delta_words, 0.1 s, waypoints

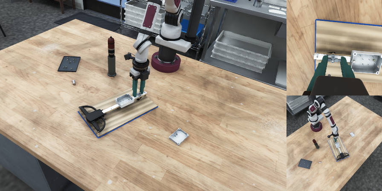R 26 638 752, 0 100 0, -78 0 -62, 29. Camera 1448, 5 66 75, 100 -8 0

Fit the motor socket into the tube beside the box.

R down 4 close 6
